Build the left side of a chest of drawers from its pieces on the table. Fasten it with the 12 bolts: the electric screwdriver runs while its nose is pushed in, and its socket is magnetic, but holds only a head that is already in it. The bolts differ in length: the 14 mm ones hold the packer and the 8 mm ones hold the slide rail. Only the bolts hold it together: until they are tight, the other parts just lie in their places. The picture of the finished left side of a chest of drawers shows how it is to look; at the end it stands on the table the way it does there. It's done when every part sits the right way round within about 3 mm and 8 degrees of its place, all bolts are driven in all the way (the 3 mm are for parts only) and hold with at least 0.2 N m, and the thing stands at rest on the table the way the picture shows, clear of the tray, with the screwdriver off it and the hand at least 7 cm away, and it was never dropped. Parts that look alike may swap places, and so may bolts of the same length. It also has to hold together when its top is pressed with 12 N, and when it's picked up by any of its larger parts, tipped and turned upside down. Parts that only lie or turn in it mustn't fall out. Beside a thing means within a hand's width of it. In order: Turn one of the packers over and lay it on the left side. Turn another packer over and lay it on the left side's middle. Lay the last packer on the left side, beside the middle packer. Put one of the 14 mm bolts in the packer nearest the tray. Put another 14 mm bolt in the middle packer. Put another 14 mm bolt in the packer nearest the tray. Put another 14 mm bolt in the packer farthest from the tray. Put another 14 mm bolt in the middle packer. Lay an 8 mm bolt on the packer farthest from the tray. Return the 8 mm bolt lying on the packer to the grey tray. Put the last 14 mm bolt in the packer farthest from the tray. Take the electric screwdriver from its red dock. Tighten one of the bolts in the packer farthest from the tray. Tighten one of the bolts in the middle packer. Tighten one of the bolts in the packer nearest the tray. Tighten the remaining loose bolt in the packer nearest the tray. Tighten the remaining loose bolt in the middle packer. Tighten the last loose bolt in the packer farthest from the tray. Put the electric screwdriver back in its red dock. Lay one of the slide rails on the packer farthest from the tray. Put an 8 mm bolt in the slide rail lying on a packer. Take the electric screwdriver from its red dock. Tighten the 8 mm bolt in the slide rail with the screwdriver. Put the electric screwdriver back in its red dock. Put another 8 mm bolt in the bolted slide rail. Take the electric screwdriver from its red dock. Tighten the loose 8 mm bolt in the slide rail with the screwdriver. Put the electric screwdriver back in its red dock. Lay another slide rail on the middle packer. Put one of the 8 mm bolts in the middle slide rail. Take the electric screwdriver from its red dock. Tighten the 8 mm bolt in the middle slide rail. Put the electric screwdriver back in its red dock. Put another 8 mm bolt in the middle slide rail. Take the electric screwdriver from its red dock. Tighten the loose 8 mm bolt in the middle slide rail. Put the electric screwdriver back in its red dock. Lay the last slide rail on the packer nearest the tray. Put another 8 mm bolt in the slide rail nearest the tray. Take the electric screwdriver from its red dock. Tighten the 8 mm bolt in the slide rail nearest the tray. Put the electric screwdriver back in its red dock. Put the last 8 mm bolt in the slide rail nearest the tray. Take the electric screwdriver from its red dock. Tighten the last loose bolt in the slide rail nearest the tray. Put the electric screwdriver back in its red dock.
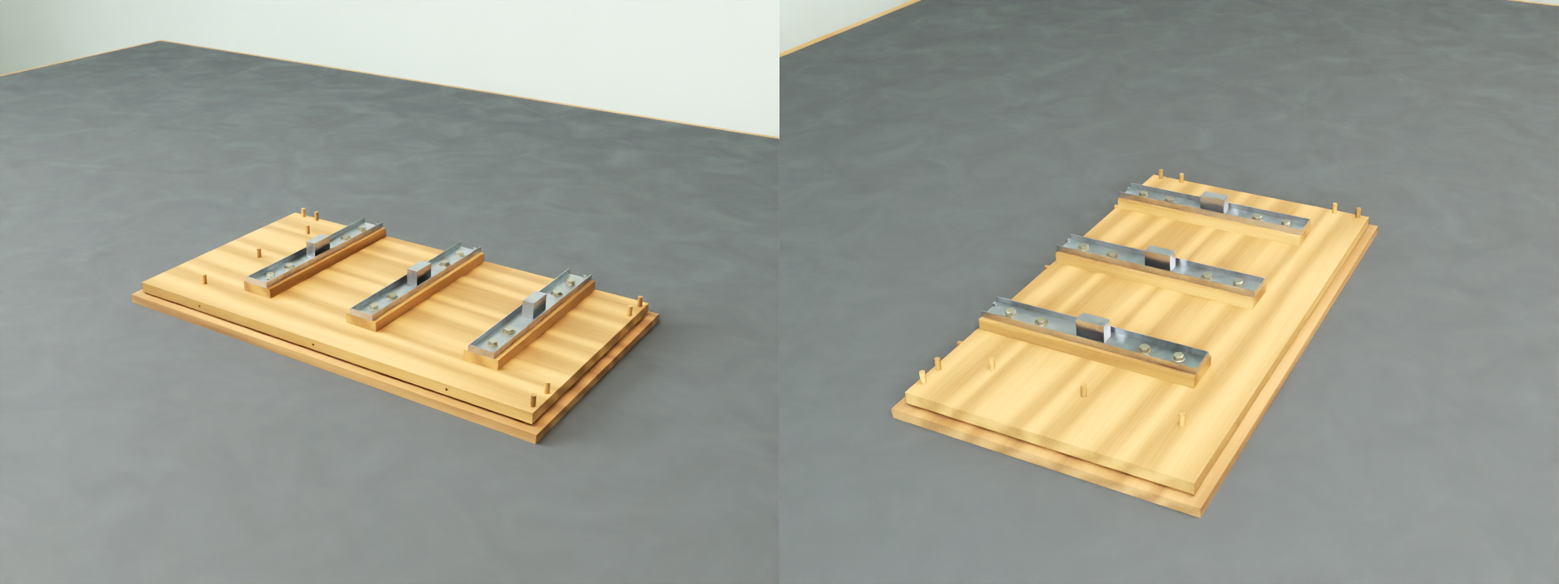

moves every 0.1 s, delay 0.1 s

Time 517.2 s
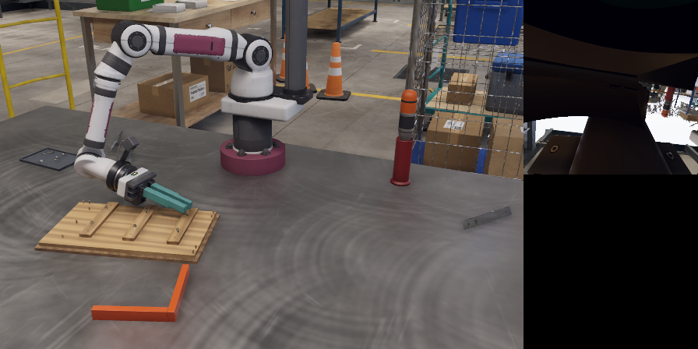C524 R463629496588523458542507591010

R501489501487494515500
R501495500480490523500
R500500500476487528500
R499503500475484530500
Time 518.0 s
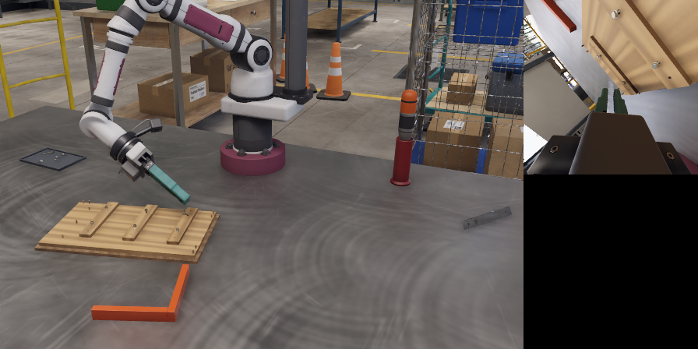C524 R463627497570563467465570562010

R497502501481474528500
R497502501482472527500
R497502501484470526500
R497501501486468525500
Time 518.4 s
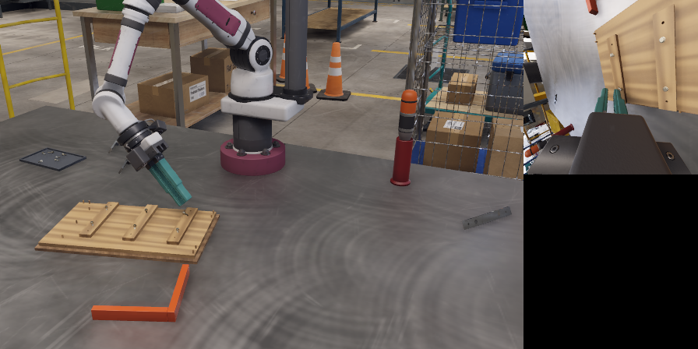C524 R462628497555579474425561525010

R497501501488467524500
R497501502490465523500
R496501502492464523500
R497500502494464522500
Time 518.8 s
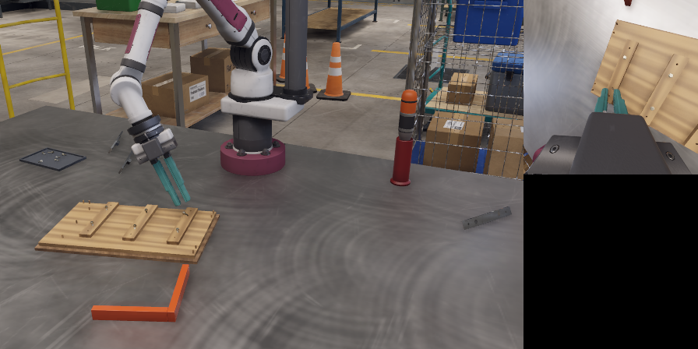C524 R460628498535592484409530471010

R497500501496463520500
R497500501499462519500
R496499501501461518500
R498498501502465516500
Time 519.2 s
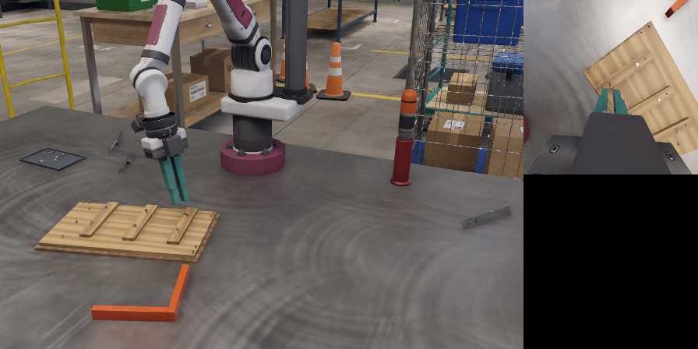C524 R459628499510599497440504420010

R500498500502471513500
R502502499502481508500
R502509500501492503500
R501511500
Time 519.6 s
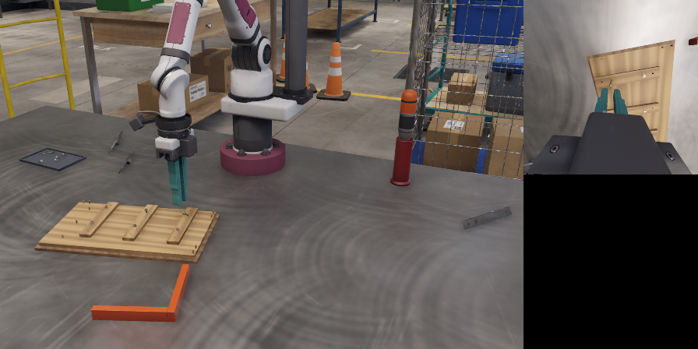C524 R459630499500600500460500408010

R501508499
R500504499
hold
R500500500
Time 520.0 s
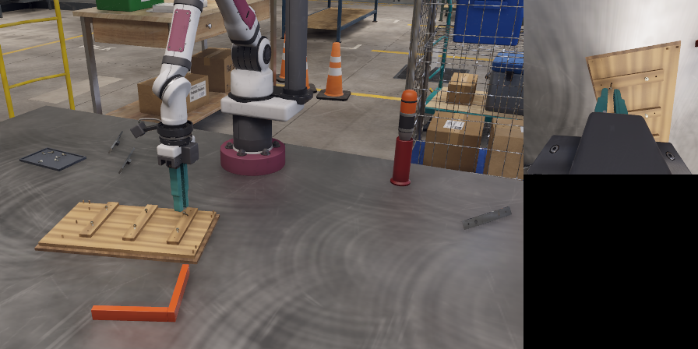C524 R460632498501600500460500408010

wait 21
R500501500
R500502500
R500503500500501500500
R499504501
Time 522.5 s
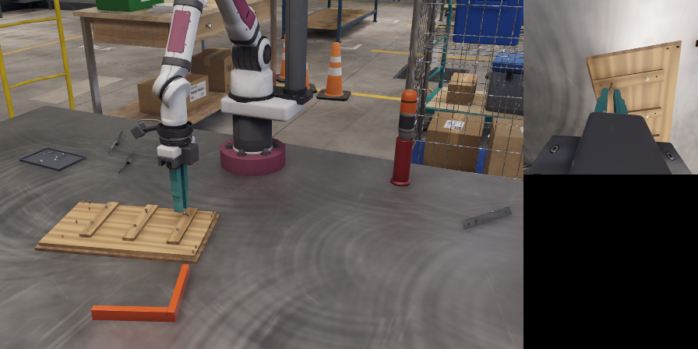C524 R460633498501600500460500409010

R499504501
R500504500
R500504500
R499503500
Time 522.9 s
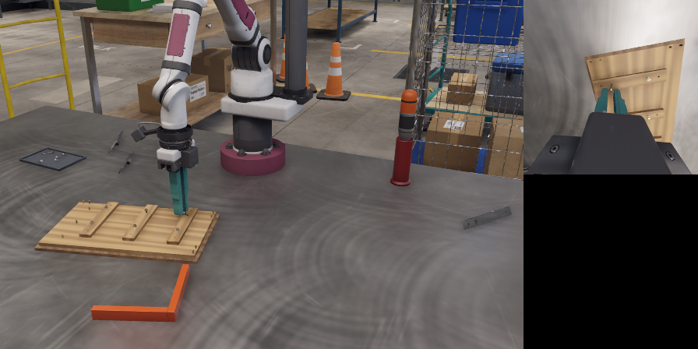C524 R459635498501600500459500409010

hold
R499501500
R500501500500500500490
hold
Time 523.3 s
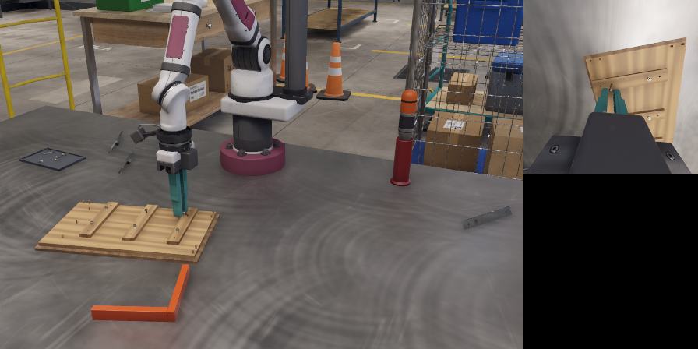C524 R459635498501600500459500409010

R500500500
hold
hold
hold
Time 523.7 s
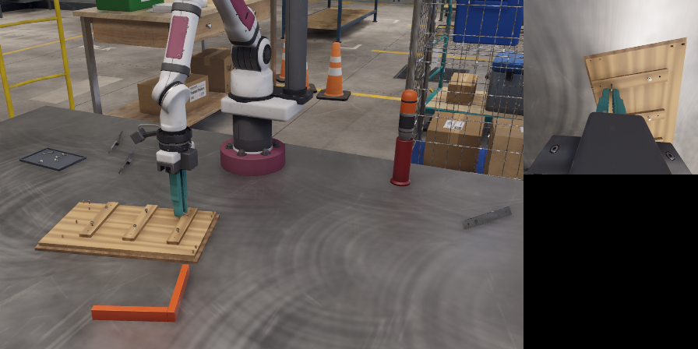C524 R459635498501600500459500409006

hold
hold
hold
hold
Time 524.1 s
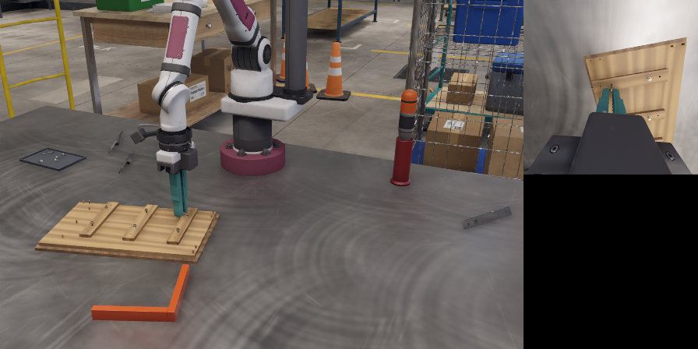C524 R459635498501600500459500409006

hold
hold
hold
hold
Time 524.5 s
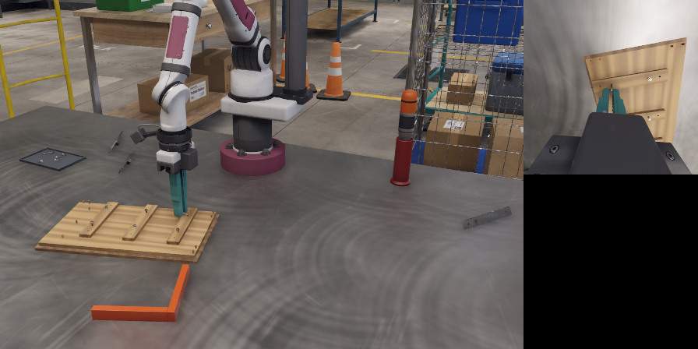C524 R459635498501600500459500409006

hold
hold
hold
hold
hold
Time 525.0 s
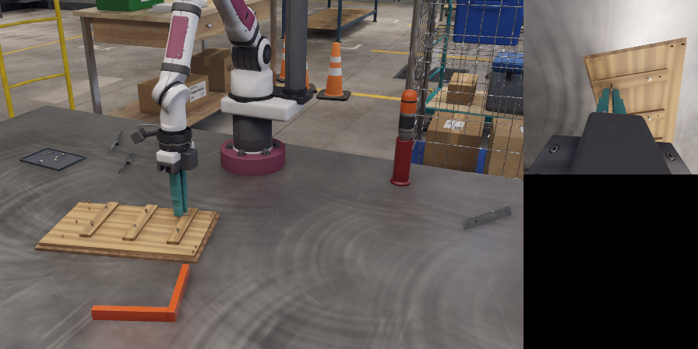C524 R459635498501600500459500409006

hold
hold
hold
hold
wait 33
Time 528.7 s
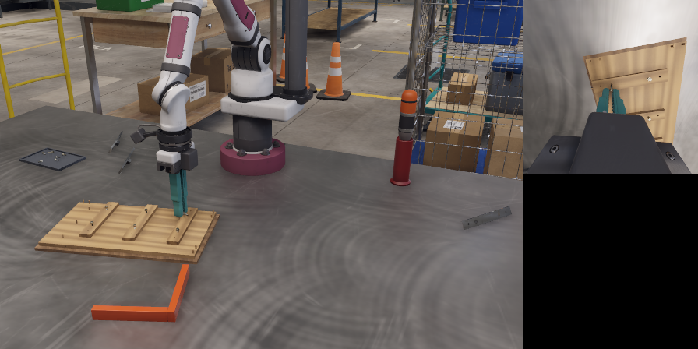C524 R459635498501600500459500409006

hold
hold
hold
hold
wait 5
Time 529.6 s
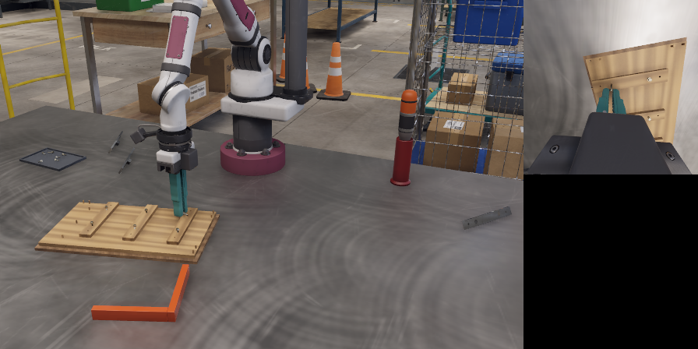C524 R459635498501600500459500409006

hold
hold
hold
hold
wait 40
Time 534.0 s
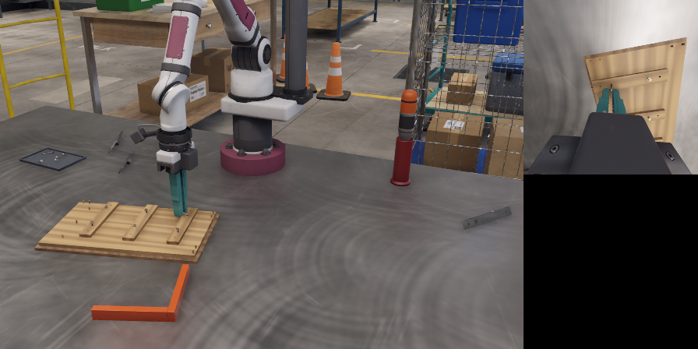C524 R459635498501600500459500409006

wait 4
R500499500
R500492500500501500500
R499484501500502500500
R491478508500507500500
